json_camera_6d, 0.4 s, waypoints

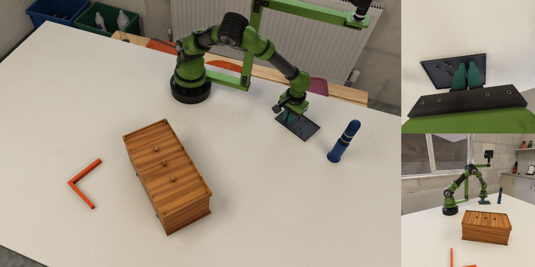R 338 -58 1260, 4 53 85, -71 -57 40, 10. Camera 1014, 1 -58 -82
{"arm": {"position": [0.338, -0.058, 1.260], "rotation": [-0.698, 0.621, -0.357, -0.715, -0.575, 0.398], "gripper": 0.010}}

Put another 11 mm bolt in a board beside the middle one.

{"arm": {"position": [0.337, -0.052, 1.266], "rotation": [-0.698, 0.614, -0.368, -0.715, -0.575, 0.397], "gripper": 0.000}}
